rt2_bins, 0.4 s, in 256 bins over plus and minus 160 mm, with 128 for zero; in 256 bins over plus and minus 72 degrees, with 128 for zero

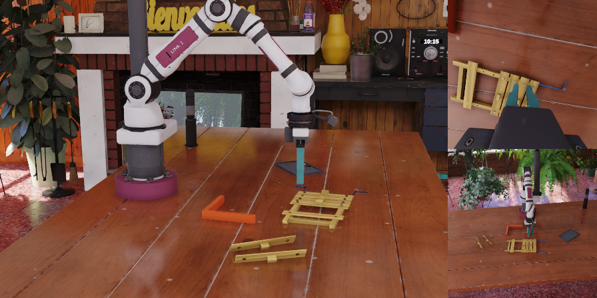R 426 -17 62, 1 -1 -100, -8 100 -1, 16. Camera 556 -1611 514, -20 95 -23, 98 20 -1

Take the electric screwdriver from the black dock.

0 122 203 147 127 125 179 79
